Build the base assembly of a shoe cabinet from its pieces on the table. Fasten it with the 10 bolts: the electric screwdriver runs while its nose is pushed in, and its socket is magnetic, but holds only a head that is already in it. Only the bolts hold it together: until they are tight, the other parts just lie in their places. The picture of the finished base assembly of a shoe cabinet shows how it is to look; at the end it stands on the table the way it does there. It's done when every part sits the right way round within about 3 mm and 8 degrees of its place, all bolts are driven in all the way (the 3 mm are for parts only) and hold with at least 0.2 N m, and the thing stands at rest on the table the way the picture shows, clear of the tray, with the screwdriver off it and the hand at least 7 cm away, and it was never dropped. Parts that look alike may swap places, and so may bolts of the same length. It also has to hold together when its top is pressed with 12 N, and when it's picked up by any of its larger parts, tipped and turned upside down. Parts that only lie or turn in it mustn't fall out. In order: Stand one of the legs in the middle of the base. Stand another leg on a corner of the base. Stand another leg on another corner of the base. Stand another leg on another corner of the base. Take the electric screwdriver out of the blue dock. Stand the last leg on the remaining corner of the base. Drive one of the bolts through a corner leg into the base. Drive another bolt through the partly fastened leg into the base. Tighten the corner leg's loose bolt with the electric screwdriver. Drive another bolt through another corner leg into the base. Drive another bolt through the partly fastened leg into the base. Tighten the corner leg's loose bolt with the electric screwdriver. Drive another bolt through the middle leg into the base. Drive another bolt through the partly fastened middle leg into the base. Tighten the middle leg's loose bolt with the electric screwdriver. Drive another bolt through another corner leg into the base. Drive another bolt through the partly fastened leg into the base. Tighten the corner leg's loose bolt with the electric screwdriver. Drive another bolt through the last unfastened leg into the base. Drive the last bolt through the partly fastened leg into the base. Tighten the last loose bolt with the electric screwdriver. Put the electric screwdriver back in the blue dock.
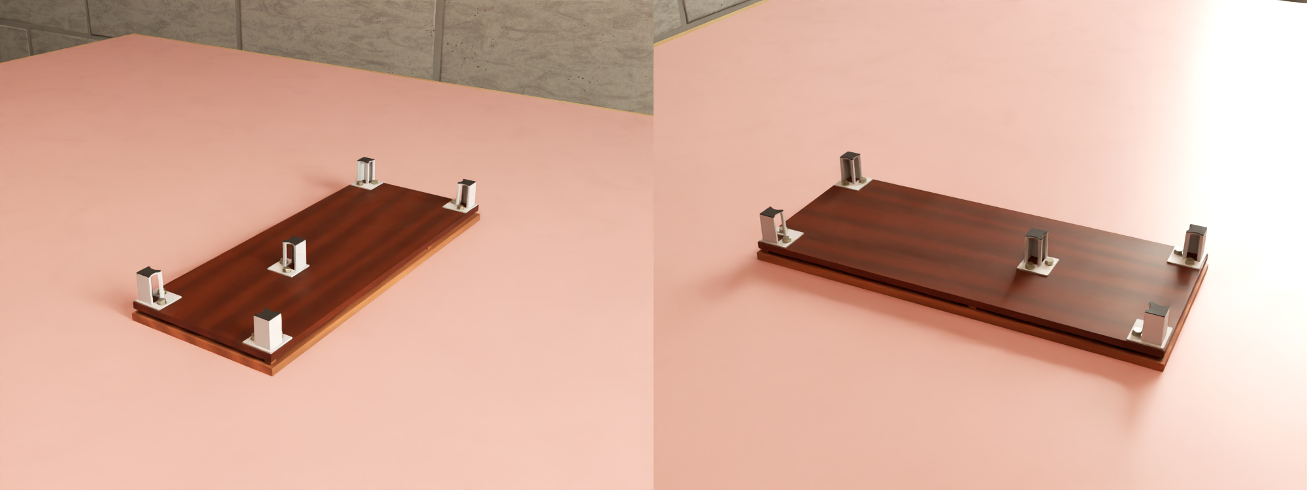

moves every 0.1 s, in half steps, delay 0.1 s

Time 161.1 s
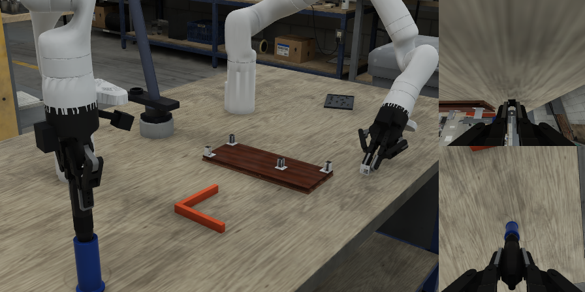C522 R451601437503600502562500422028e426478501 L600636551456567440580500440011e600518630

L481474489493508475500
L473474486489512465500
L472478487490514459500
L469482487492514458500
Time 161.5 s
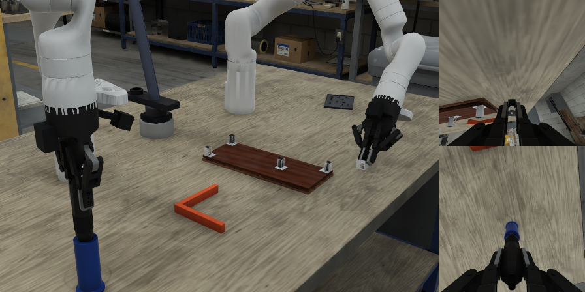C522 R451601437503600502562500422028e426478501 L595631548467572439572477435011e593507632

L469484487492514458500
L472486487491514461500
L474488487494514464500
L477492488496514467500
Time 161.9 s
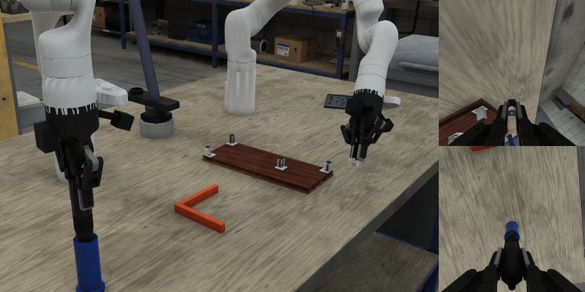C522 R451601437503600502562500422028e426478501 L589627545482576437555455430011e587500634

L477494488496512470500
L480494491499510473500
L482498494500508477500
L485498494499508480500
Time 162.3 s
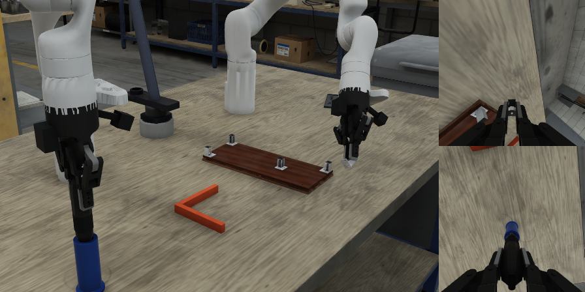C522 R451601437503600502562500422028e426478501 L584626542492578437539444426011e588499638

L486500496501508482500
L485494491501508479500e536528519
L480494488501510476500
L473494486500514469500
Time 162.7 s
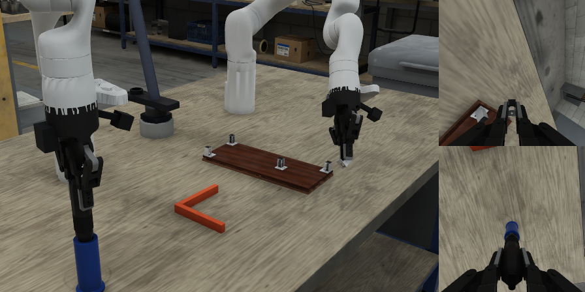C522 R451601437503600502562500422028e426478501 L580625541500579439525440424011e596504642

L471492483504516461500
L462494482506520454500
L458494480508522447500e430484417
L458496480511520447500
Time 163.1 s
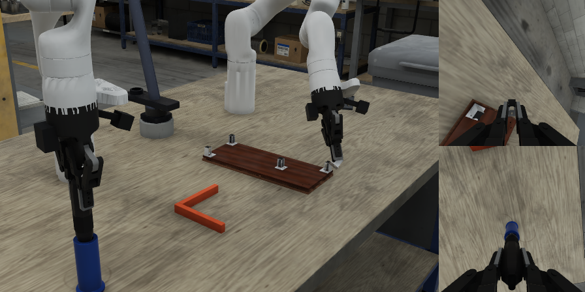C522 R451601437502600502562500422028e426478501 L572624537517578440493440420011e587503630

L461498480514518450500
L462500482516518453500
L462500482519520454500e403500422
L462500482521518452500
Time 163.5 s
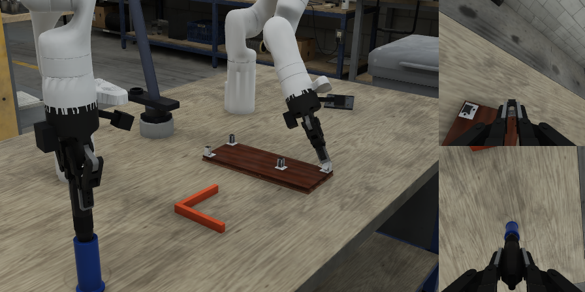C522 R451601437502600502562500422028e426478501 L564623533535576445463457418011e568501612

L461506483523518453500
L459512481525518454500
L463518483523514458500
L473526489518510468500e435544442
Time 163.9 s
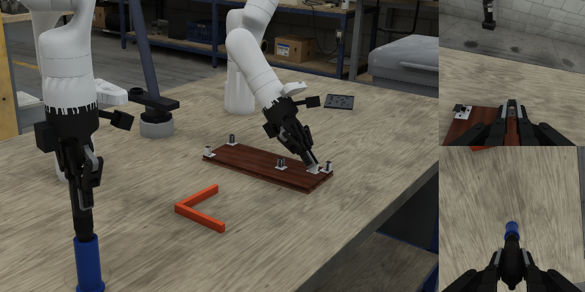C522 R451601437502600502562500422028e426478501 L555626529552570452443487419011e548506598

L484526493511506481500
L495524497505502491500
L497518497
L497512500
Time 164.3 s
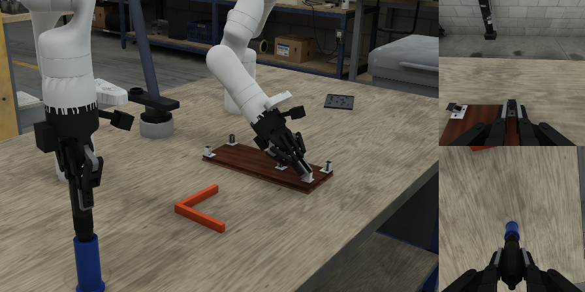C522 R451601437503600502562500422028e426478501 L553631528557568454440496420011e542512591

L500504500
hold
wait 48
L500502500
L500504500
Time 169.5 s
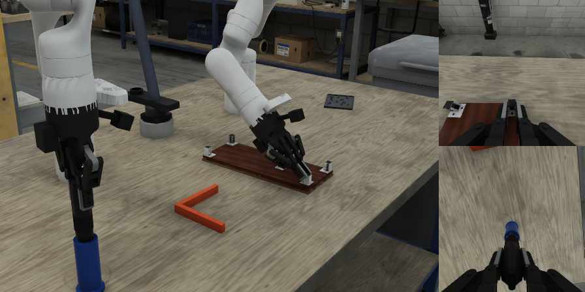C522 R451601437503600502562500422028e426478501 L553632528557568454440496420011e542513591

L499506498
L499506498
hold
L500504500
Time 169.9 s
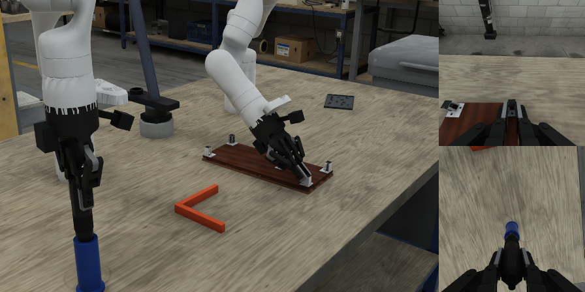C522 R451601437503600502562500422028e426478501 L553633528557568454440496420011e542514590

L500504500
hold
hold
hold
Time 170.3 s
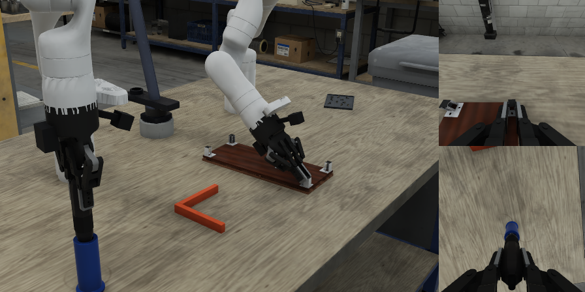C522 R451601437503600502562500422028e426478501 L553633528557568454440496420011e542514590

hold
Le465482505
hold
hold
L500500500500500500500
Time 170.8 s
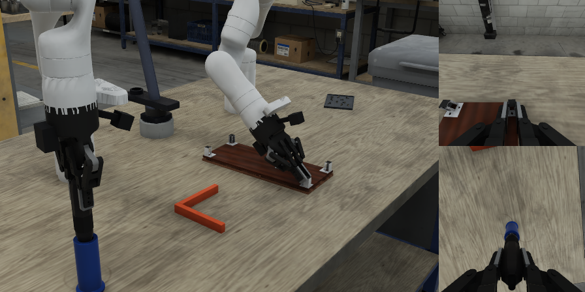C522 R451601437503600502562500422028e426478501 L553633528557568454440496420011e538512591

hold
L500500500
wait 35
L500500500500500500515
hold
hold
hold
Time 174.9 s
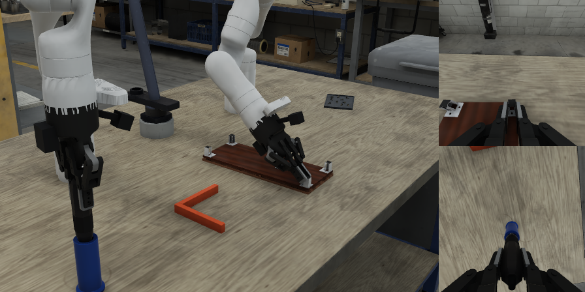C522 R451601437503600502562500422028e426478501 L553633528557568454440496420017e538512591

hold
hold
hold
L498498501
L498496501
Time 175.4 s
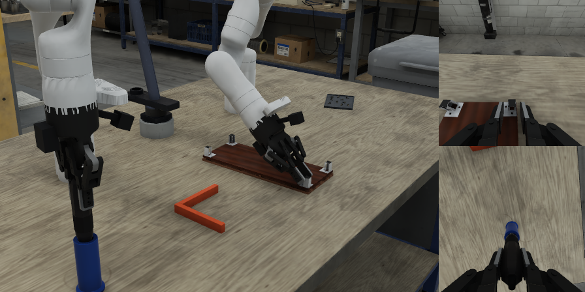C522 R451601437503600502562500422028e426478501 L553633528557568454440496420027e538512591

L497486503
L495476504498500501483
L504468502497500503500
L522464498497502505500
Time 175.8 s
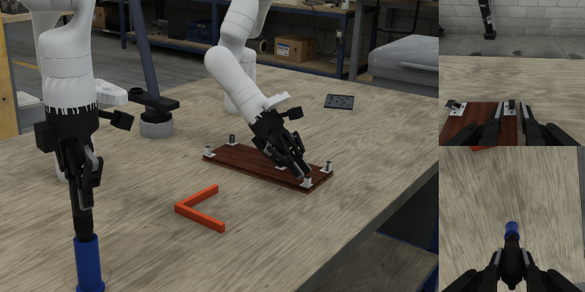C522 R451601437503600502562500422028e426478501 L552629529557568453440495420008e538508593

L545462489493502508500
L561466484492502509500
L574472486492504509500
L580474487490504510500
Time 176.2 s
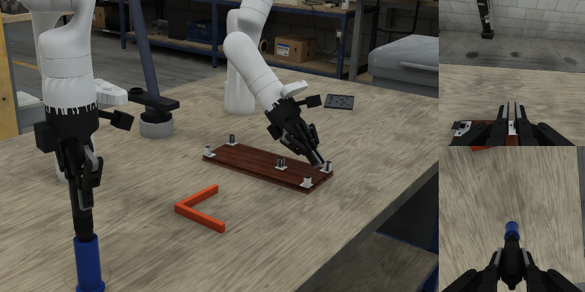C522 R451601437503600502562500422028e426478501 L564622526552568448439487422009e548501602

L582474493490504510500e570478551
L581474499492506509500
L580474507491506508500
L578476514492506506500
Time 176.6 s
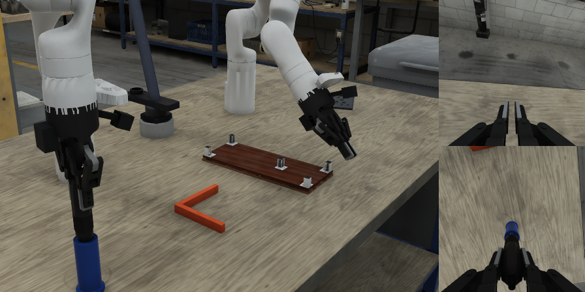C522 R451601437503600502562500422028e426478501 L581616526546568443438478425009e561497613

L576478521495506507500
L574476525495506507500
L573480533495506507500
L571482540497506505500e555490571
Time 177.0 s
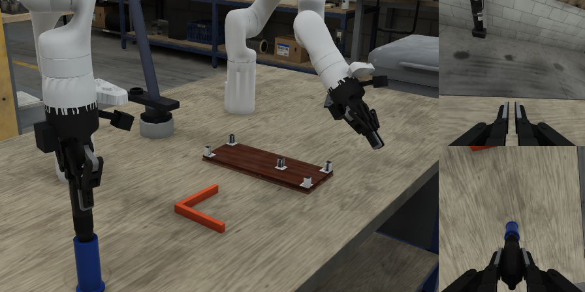C522 R451601437503600502563500422028e426478501 L597611531541567438436473428009e571493626

L569486547498506504500
L564486551500506503500
L562488558501506504500
L556490563501506504500
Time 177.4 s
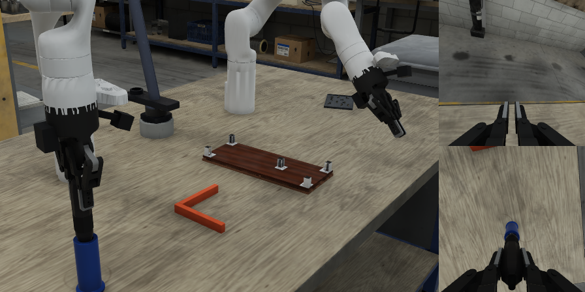C522 R451601437503600502562500422028e426478501 L611608542537568437434471431009e580491640

L555494571503504503500
L553494575504504505500
L548498582507506505500
L543502588508504504500
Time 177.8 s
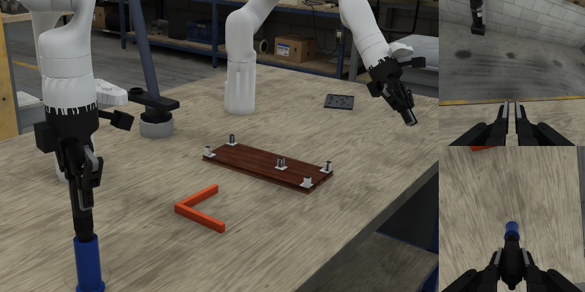C522 R451601437503600502562500422028e426478501 L622607558533571438432472432009e584489656

L536504592508504504500
L532506597508504504500
L530510604509504505500
L523512605512504506500
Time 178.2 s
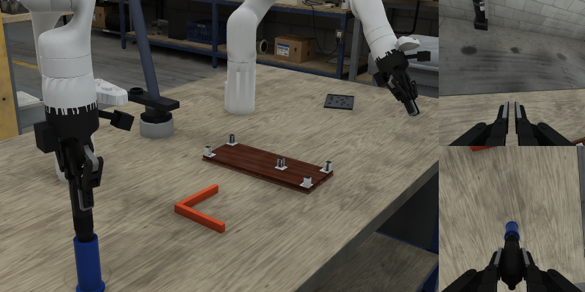C522 R451601437503600502562500422028e426478501 L628608579529576442431474432009e584487672

L520514610512502506500
L515516617515502506500
L509518622516500507500
L501518622516500507500
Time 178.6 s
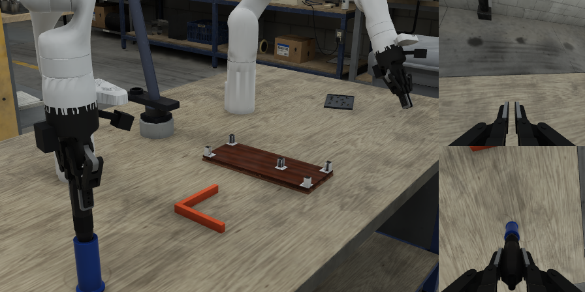C522 R451601437503600502562500422028e426478501 L632612603525583450431479431009e580484683

L496522629516500507500e471486534
L490520631518500509500
L483520632519498511500
L477520634519498511500
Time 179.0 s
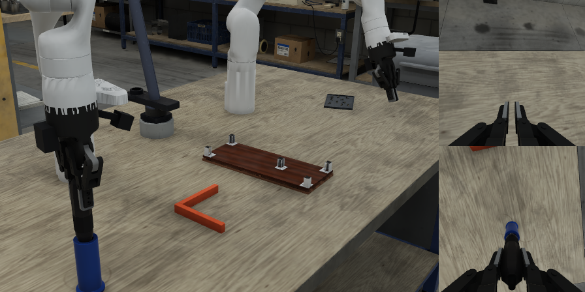C522 R451601437503600502562500422028e426478501 L630616631520590461433483428009e574481690

L470522638520496512500
L464520640523496512500
L455520642523496512500
L451518643523494512500
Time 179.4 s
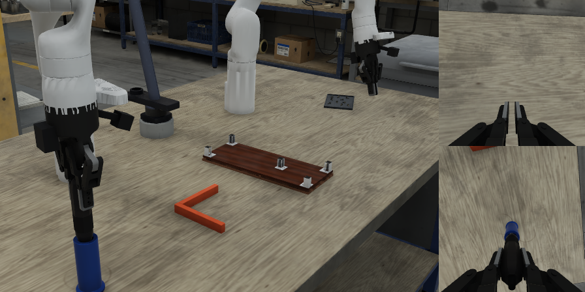C522 R451601437503600502562500422028e426478501 L622621660513596475436489424009e568479694

L442516642523494515500
L437514638524494517500
L438512630523492515500
L443508611520494515500
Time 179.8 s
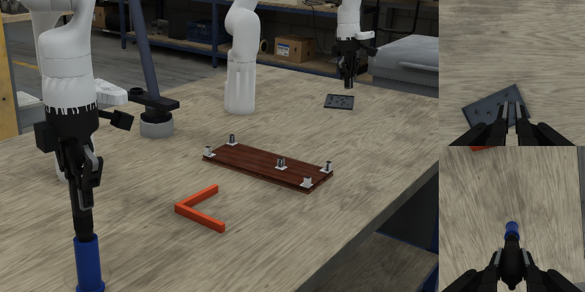C522 R451601437503600502562500422028e426478501 L609624689504599490440494420009e564477696

L456504582516496510500
L472502551511498507500
L485502525507498505500
hold
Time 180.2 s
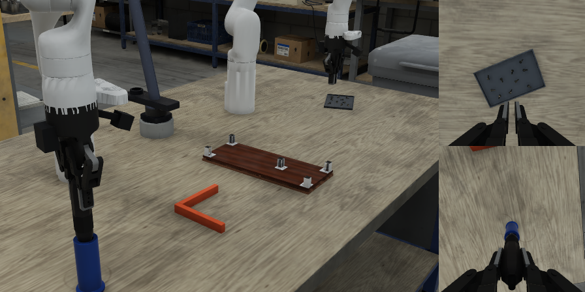C522 R451601437503600502562500422028e426478501 L602625702498600497443496418009e563477696

hold
L503500500
hold
hold
